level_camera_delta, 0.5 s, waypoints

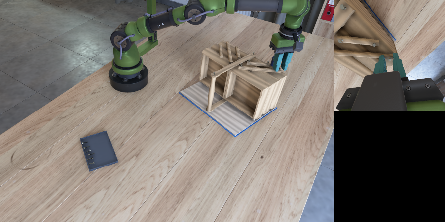R 406 580 838, 4 100 -1, 99 -3 16, 20. Camera 1533, 0 69 72, 100 -1 0

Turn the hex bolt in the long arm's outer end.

R500499500500502500480
